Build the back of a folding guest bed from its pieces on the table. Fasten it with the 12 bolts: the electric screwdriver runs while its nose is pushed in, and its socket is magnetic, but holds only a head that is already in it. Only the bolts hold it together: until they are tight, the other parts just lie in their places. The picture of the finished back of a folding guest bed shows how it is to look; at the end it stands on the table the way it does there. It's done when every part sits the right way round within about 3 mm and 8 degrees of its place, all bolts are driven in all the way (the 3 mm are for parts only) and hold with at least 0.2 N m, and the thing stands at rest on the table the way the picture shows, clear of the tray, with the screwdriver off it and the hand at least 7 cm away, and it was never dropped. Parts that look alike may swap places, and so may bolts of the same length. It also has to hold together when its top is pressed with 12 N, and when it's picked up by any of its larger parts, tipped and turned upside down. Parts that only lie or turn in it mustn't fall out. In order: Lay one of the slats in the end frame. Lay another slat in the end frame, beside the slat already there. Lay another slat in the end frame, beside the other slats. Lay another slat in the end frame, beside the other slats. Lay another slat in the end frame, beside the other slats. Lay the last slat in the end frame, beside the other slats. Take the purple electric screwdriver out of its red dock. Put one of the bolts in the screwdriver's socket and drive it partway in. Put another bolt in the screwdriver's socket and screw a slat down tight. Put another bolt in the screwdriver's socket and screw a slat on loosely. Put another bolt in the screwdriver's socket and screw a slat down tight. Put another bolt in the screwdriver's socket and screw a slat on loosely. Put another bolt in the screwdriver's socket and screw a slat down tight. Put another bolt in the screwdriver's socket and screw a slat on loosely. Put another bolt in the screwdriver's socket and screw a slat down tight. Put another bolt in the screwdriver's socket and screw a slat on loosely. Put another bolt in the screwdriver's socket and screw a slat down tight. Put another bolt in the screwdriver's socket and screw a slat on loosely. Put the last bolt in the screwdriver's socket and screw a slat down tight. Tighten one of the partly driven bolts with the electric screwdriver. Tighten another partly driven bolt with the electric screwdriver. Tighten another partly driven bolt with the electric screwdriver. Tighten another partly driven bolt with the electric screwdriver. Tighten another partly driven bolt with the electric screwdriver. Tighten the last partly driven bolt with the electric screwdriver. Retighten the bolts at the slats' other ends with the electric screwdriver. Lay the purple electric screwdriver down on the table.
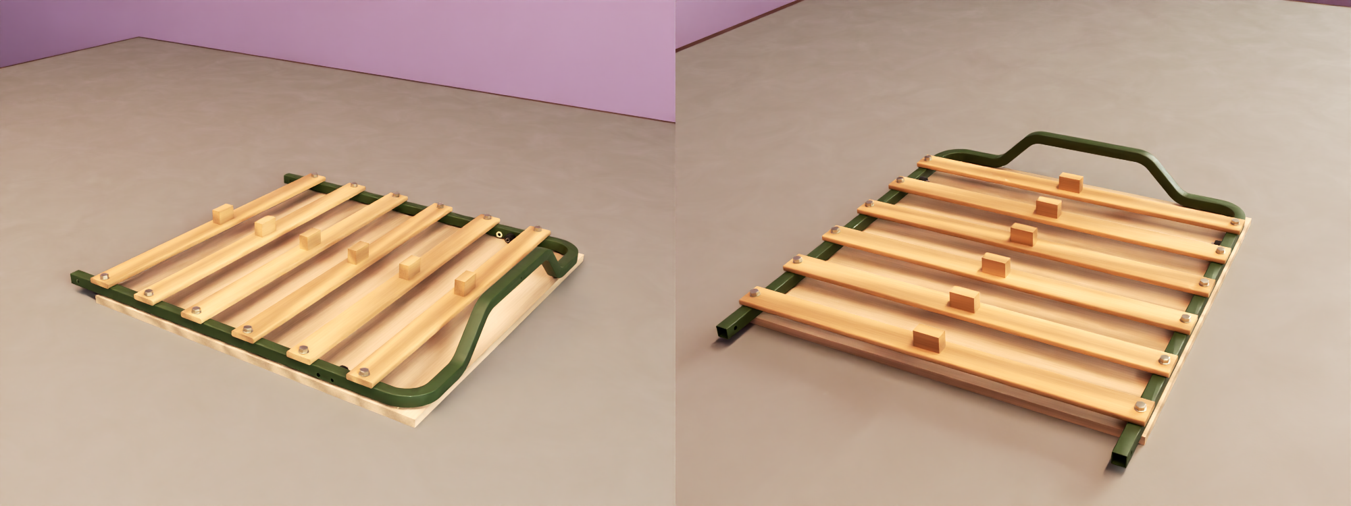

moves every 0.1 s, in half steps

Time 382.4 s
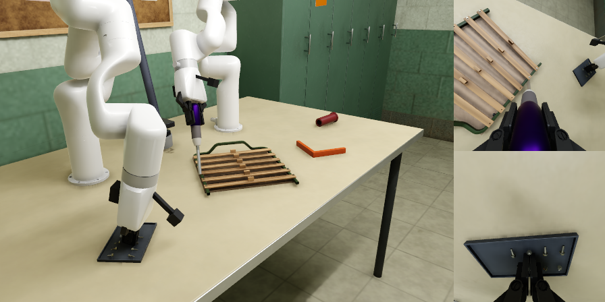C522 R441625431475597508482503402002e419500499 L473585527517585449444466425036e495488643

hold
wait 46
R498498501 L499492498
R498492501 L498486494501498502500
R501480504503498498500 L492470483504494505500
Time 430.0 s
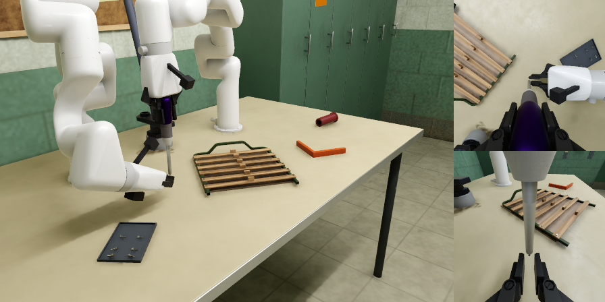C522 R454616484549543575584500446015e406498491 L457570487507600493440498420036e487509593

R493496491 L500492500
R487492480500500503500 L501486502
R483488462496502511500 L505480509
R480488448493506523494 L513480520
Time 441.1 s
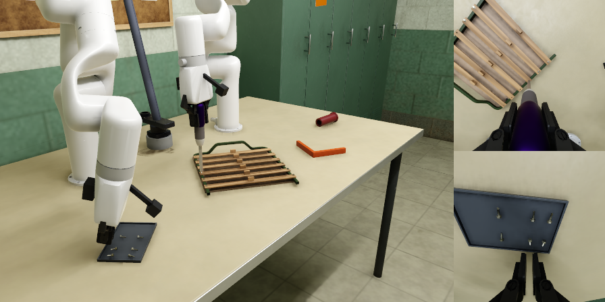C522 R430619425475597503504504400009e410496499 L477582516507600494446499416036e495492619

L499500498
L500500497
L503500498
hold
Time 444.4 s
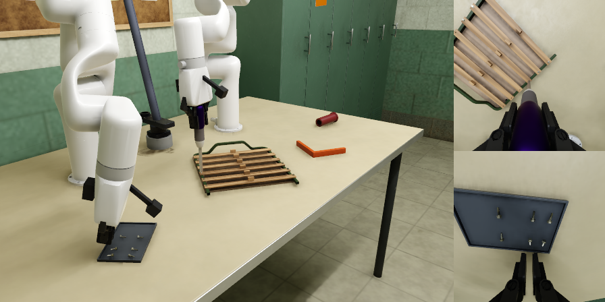C522 R430619425475597503504504400009e410496499 L477583515508600495446500416036e495492618

L503508500
L501510502
hold
hold
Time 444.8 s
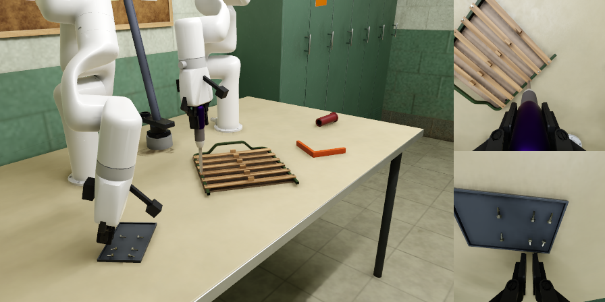C522 R430619425475597503504504400009e410496499 L477583515507600495446499416036e495492618

hold
hold
hold
hold
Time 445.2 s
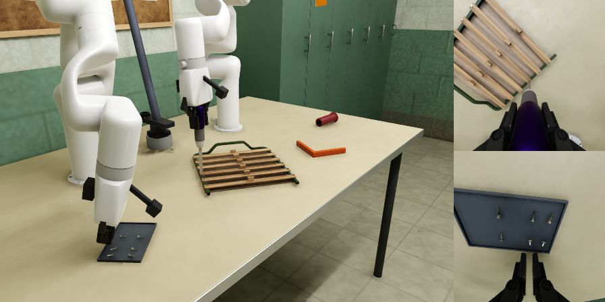C522 R430619425475597503504504400009e410496499 L477584515507600495446499416036e495492618

L500510500
hold
hold
hold
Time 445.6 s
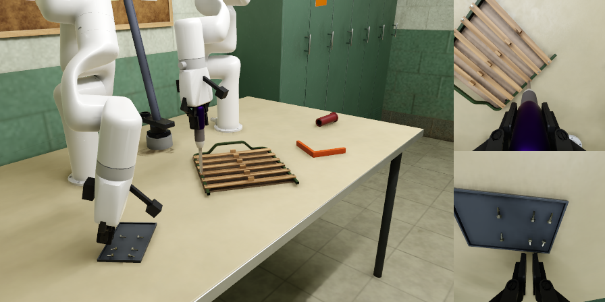C522 R430619425475597503504504400009e410496499 L477584515507600495446499416036e495492618

hold
hold
L501508502
hold
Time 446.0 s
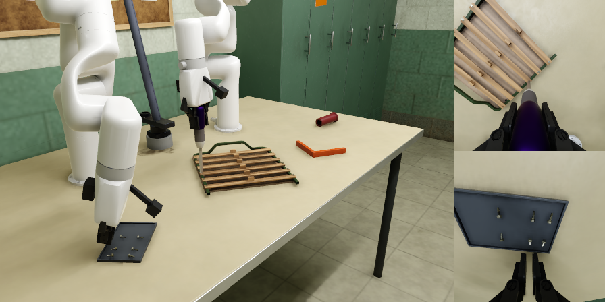C522 R430619425475597503504504400009e410496499 L477584516507600494446499416036e495492618

hold
hold
L501510502
hold
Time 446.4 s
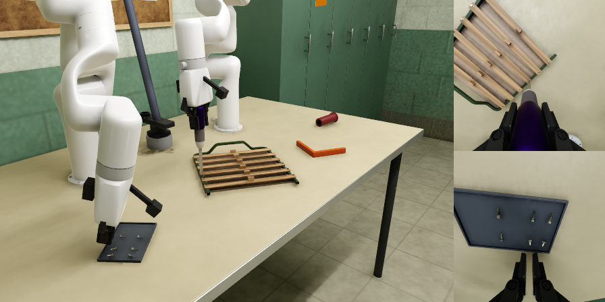C522 R430619425475597503504504400009e410496499 L477584516507600494446499416036e495492618

hold
hold
hold
L500510500
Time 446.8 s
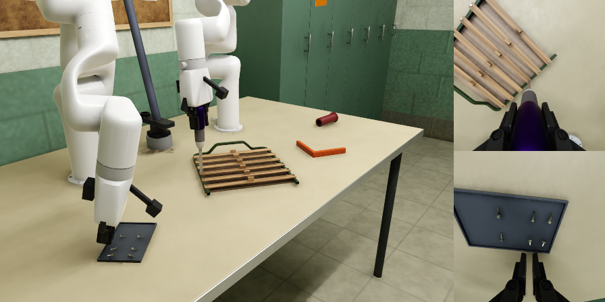C522 R430619425475597503504504400009e410496499 L477584516507600494446499416036e495492619

hold
hold
hold
hold
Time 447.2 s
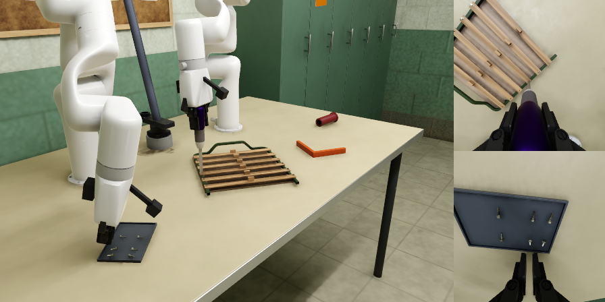C522 R430619425475597503504504400009e410496499 L477584516507600494447499415036e495492618

hold
hold
hold
hold
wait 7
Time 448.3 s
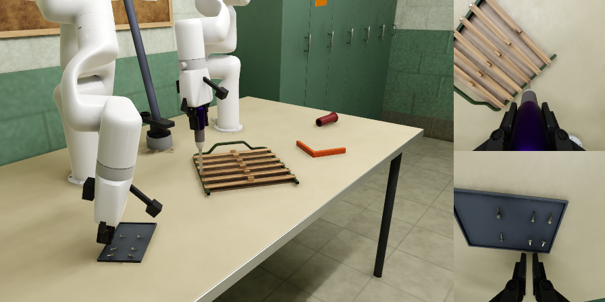C522 R430619425475597503504504400009e410496499 L477584515507600494446499416036e495492618

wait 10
R500504500 L501506502
R503510500 L501504504
R503514500 L499500511493500498500
R503514500 L495500519486500495500
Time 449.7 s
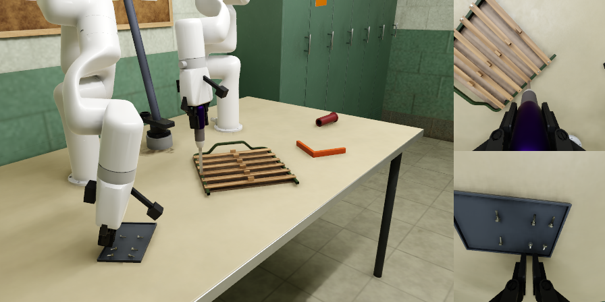C522 R430621425475597503504504400009e411497498 L477584517508599490446496416036e495492620

R500514500 L492500532479502493500
R500516503 L490502543471500492500
R498514501 L488506553465500491500
R500510500 L485510555464500490500
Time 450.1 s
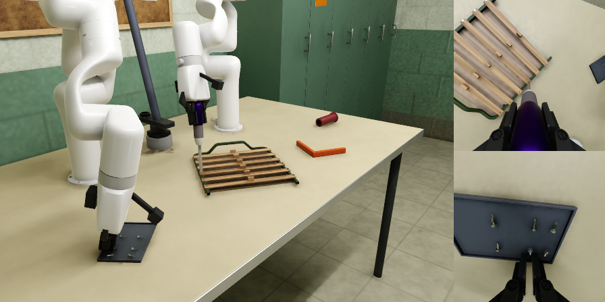C522 R430624425475597503504504400009e413498497 L475585526514593467445479419036e496489637

R500506500 L485512552465500491500
R500504500500500500491 L487510543474500495500
L490504530483500498500
L490498523490500497500
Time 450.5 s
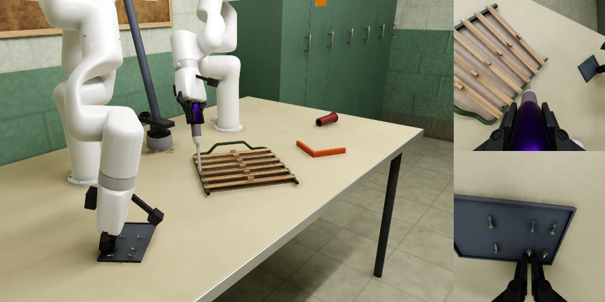C522 R430625425475597503504504400002e413498497 L472587535517585450444467424036e495489650

L492492516
L491490512
L491490507
L492494506
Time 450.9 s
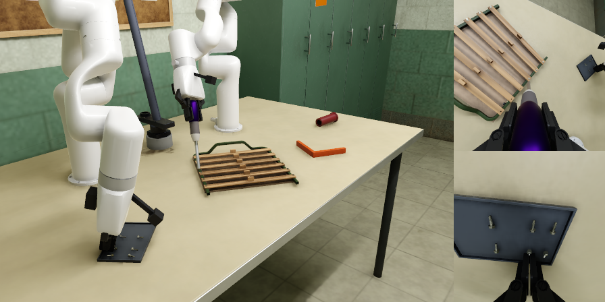C522 R430625425475597503504504400002e413498497 L471586537517584449444466424036e495489653

Le508500501
hold
hold
hold
hold
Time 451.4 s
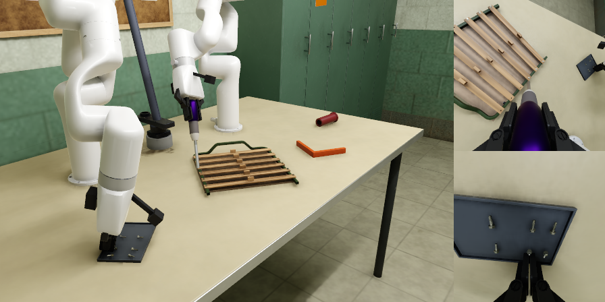C522 R430625425475597503504504400002e413498497 L471585537517584449444466424036e496489653

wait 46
R500500503 L499496498
R501494502 L498490497501500502500
R501486502502498499500 L494478489502498503500
R502474503503496498500 L492464473506494505500
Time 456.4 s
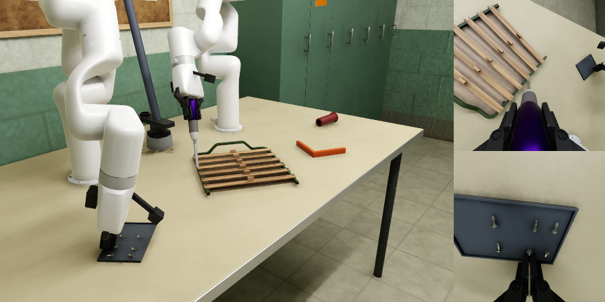C522 R430624426475597503504504400002e413498498 L470583536517585450445466424036e497489653

R507468515509494493500 L487452454512492506500
R515474539521486484500 L485446438516488508500
R521482560532478473500 L479442428520486510500
R531494579539470462500 L477444422520484510500
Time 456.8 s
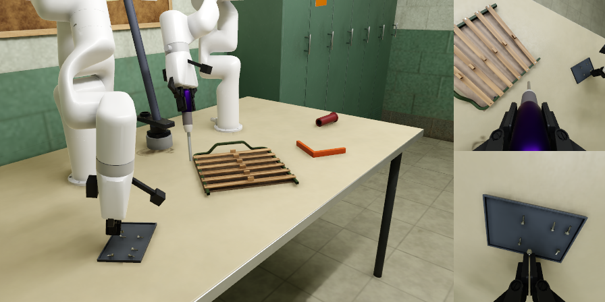C522 R432618431483598511513513402002e406494500 L467574527516590460451471417036e496488641

R537498590544466453500 L475448416520484510500
R540500598545464447500 L474454414520484510500
R540496593543466444500 L477460412521484507500
R540496598539466439500 L476464404521484507500
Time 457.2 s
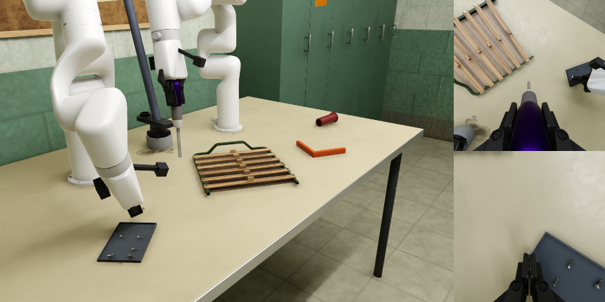C522 R441618452513590542548531418002e402493500 L461564507513597479465485408036e492493618

R539496596537470436500 L474474408519484505500
R540496601535472435500 L479486418516486505500
R540494593531476435500 L484502437511490504500
R536492589527480436500 L491514456507492502500
